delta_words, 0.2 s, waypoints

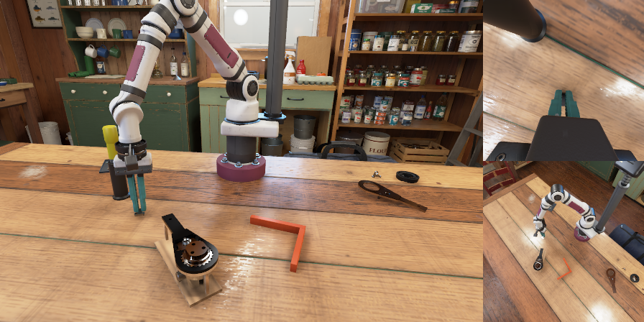R -255 373 596, -1 100 0, 97 1 25, 6. Camera 395, 0 38 93, 100 -1 0

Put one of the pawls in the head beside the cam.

R right 2 up 20 near 3 tipaway 0 close 1
